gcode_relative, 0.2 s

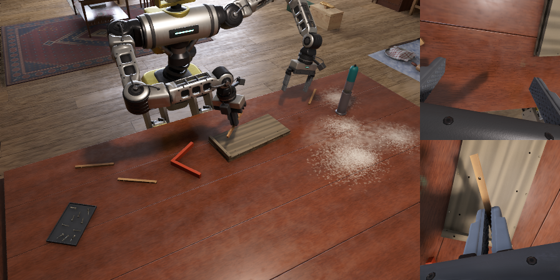R 369 85 109, 3 25 -97, 79 58 17, 6. L 266 443 103, 7 -28 -96, -5 -96 27, 110. Base. Camera 1241 -427 880, -69 32 -65, 43 90 -1

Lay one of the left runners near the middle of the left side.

T1 G91 G1 X0.5 Y12.1 Z-9.9 A-4.5 B-1.9 C17.0 S0.4
T2 G91 G1 X-14.5 Y44.5 Z-7.8 A6.2 B-1.3 C10.0 S110.0
